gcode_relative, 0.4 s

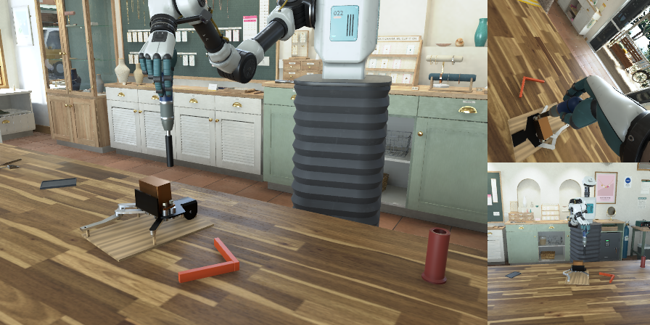R 628 -352 366, 0 1 -100, 96 26 0, 23, tips 15 27 125, 23 64 125, 5 66 125, -10 43 56, -22 42 50. Base. Camera 1545 139 474, -92 -30 -27, -31 95 0

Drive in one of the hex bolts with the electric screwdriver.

G91 G1 X4.2 Y5.3 Z-52.1 A0.0 B0.6 C0.0 S8.4
M100 (thumb) -1.1 0.5 0.2
